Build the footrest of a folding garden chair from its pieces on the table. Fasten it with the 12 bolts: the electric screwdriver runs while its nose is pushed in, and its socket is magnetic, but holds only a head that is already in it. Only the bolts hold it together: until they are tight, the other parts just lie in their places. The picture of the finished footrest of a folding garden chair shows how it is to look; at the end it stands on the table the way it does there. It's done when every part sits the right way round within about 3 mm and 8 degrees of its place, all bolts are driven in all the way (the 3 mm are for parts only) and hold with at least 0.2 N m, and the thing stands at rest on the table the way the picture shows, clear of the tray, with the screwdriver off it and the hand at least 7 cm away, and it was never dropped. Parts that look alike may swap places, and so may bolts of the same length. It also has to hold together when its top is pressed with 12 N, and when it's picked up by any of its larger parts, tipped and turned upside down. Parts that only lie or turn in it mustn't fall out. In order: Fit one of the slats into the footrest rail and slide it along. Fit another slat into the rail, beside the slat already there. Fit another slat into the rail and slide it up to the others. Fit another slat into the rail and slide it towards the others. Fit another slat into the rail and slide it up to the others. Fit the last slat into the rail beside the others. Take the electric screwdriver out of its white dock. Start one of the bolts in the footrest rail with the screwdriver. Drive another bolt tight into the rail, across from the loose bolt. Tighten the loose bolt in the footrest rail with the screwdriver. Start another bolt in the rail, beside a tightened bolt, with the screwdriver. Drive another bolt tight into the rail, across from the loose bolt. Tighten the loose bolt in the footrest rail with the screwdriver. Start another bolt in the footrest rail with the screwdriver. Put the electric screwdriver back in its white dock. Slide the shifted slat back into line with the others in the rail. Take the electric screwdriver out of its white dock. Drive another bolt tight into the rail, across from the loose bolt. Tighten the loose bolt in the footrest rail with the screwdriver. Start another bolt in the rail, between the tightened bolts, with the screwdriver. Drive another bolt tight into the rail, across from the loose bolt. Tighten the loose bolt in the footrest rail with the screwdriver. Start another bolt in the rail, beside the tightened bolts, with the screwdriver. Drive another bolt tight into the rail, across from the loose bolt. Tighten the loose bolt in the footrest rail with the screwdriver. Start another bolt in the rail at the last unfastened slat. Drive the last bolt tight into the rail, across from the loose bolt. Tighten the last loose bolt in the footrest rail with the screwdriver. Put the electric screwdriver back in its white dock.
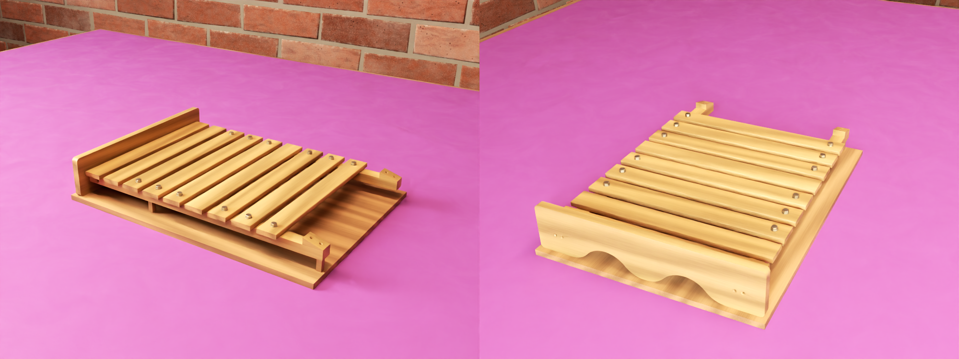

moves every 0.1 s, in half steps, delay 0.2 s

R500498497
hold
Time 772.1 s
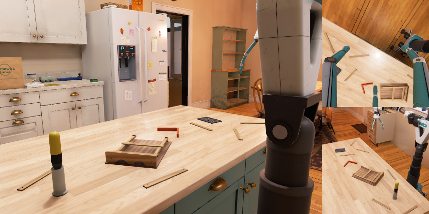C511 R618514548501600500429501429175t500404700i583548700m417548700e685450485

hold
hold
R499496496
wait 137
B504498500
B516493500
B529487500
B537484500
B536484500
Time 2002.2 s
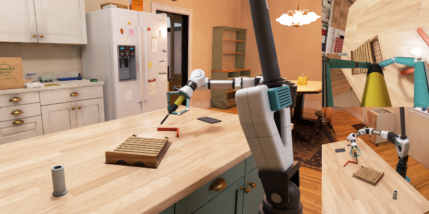C511 R502573576443572461567568529019t500483666i515507666m487507666e631529585

R380476428542480466500
R380482428540480467500
R380488425539478466500e297426438
R380494425539476463500
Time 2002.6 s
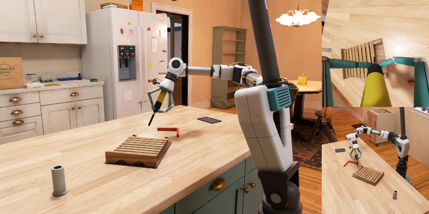C511 R483570565463589475573545552019t500483666i515507666m487507666e599515583

R384504427540474460500
R391512429537472460500
R413518444531476465500
R439516460524482473500
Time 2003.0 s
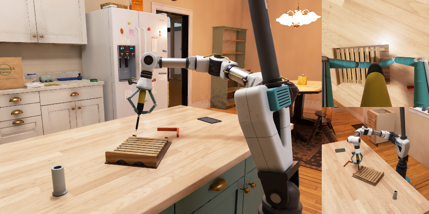C511 R465572555487599492571515569019t500483666i515507666m487507666e564505566

R470510478516490485500
R490502490
hold
hold
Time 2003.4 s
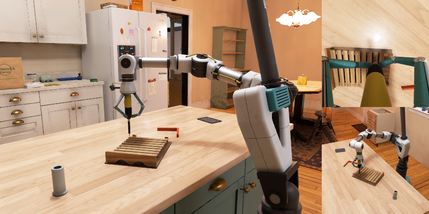C511 R458575550500600502566499575019t500483666i515507666m487507666e548506553

hold
hold
hold
hold
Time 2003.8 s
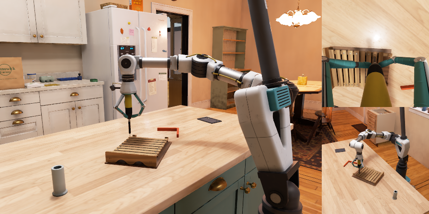C511 R458575551499600502566499575019t500483666i515507666m487507666e548506553

hold
hold
R502496499498500501500
hold
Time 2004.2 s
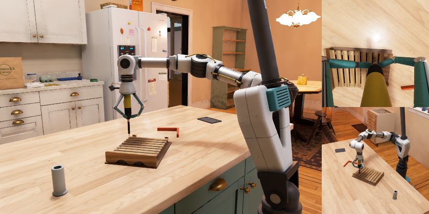C511 R458575550499600502566499575019t500483666i515507666m487507666e548506553

hold
hold
hold
hold
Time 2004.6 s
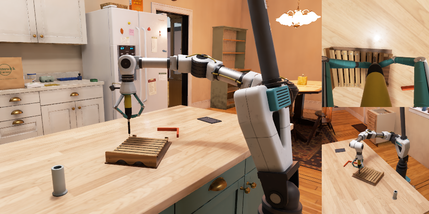C511 R458575551499600501566500575019t500483666i515507666m487507666e548506553

Rm519490487
hold
hold
hold
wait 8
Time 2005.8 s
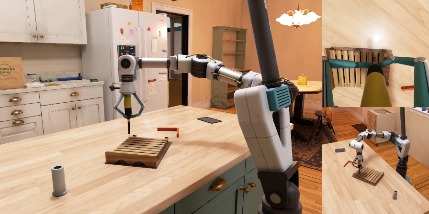C511 R458575551499600501566500575019t500483666i515507666m487507666e548506553

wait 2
R503498497
R502502499
R501506502501500502500
R501508502
R501508502
R501506502
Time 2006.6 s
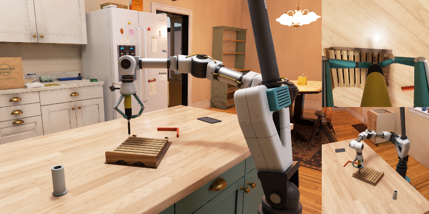C511 R458576551499600501566500575019t500483666i515507666m487507666e548507554

R501506502
R502506499
hold
R502502496
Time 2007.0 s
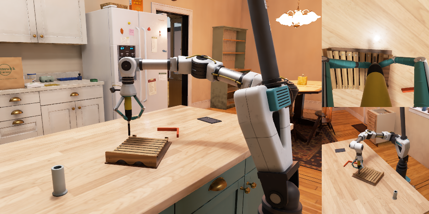C511 R458578552498600502566500575019t500483666i515507666m487507666e549507554

R500500497
R500500497
R500500497
hold
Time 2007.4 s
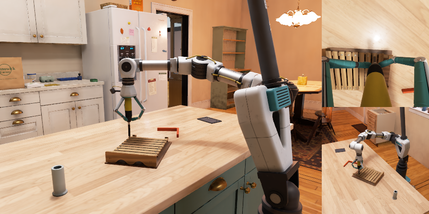C511 R458579552498600502566500575019t500483666i515507666m487507666e549508554

R502500496
hold
R502500496m519489486
R502500496
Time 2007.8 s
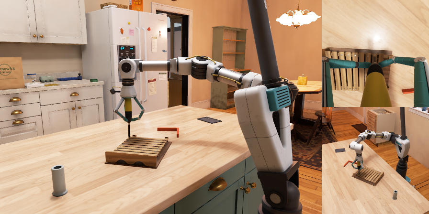C511 R458580552498600502566500575019t500483666i515507666m487507666e548508554

R501500494
R499500496
R500500497
R500500497
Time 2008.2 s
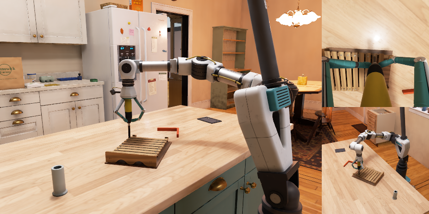C511 R458580552498600502566500575019t500483666i515507666m487507666e549508555

R500500497
R500500497
hold
R500496497
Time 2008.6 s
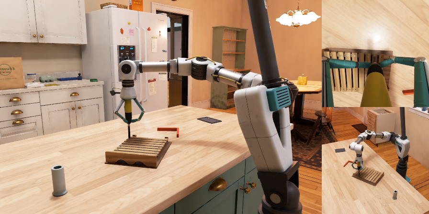C511 R458581552498600502566500575019t500483666i515507666m487507666e548509554

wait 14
R501498494
R501500494
R502504496
hold
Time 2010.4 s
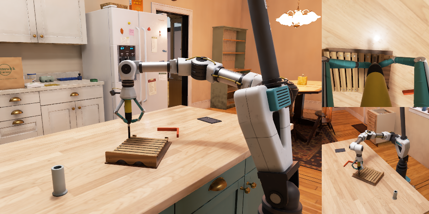C511 R458581552498600502566500575019t500483666i515507666m487507666e548509554

R500506497
hold
hold
R500504497
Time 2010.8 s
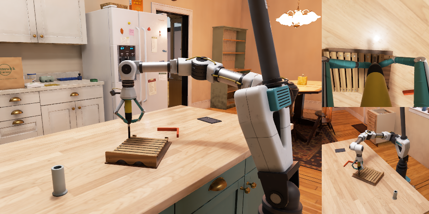C511 R458582552498600502566500575019t500483665i515507666m487507665e548509554

R500506497
hold
hold
hold
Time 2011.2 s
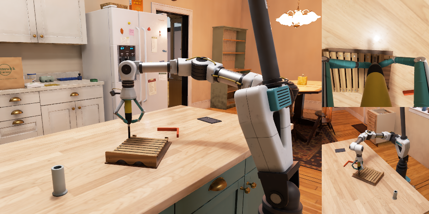C511 R458582552498600502566500575019t500483665i515507666m487507665e548509554

hold
hold
hold
hold
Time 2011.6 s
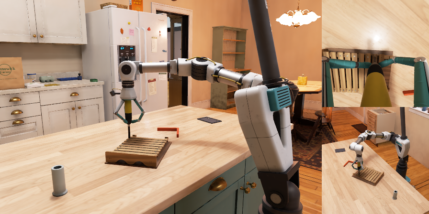C511 R458582552498600502566500575019t500483665i515507666m487507665e548509554

hold
hold
R502504496
hold
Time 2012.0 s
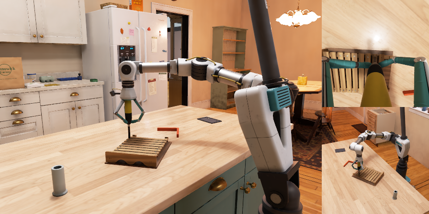C511 R458582552498600502566500575019t500483665i515507666m487507665e548509554

hold
R500504497e494534505
hold
hold
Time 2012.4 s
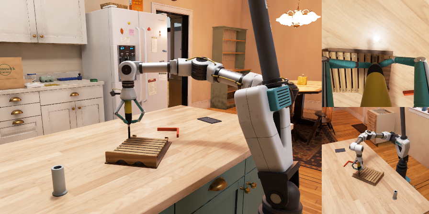C511 R458582552498600502565500576019t500483665i515507666m487507665e548510555

hold
R502504496
R500506497
hold
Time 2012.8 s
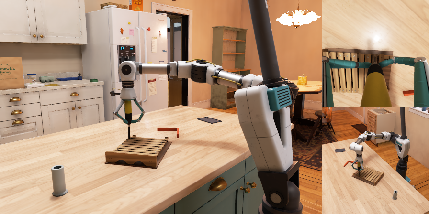C511 R458582552498600502566500576019t500483665i515507666m487507665e548513555

R500506497500502500500
hold
hold
hold
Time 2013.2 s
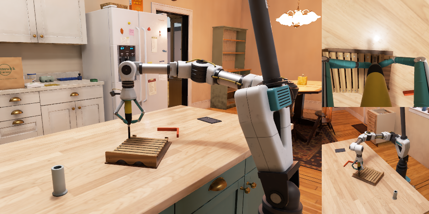C511 R458582552498600502566500575019t500483665i515507666m487507665e548513555

hold
R500504497500502500500
hold
R500506497
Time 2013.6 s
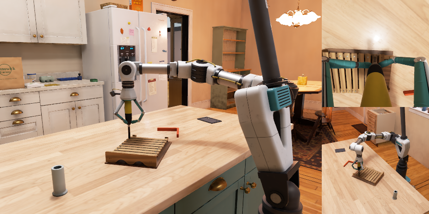C511 R458582552498600502566500575019t500483665i515507666m487507665e548513555

hold
hold
R500504497499502498500
R500506497
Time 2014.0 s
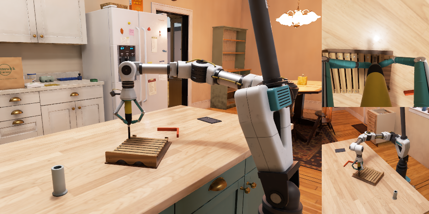C511 R458583552498600502567500574019t500483665i515507666m487507665e548513555

hold
R502506496500502500500
hold
hold
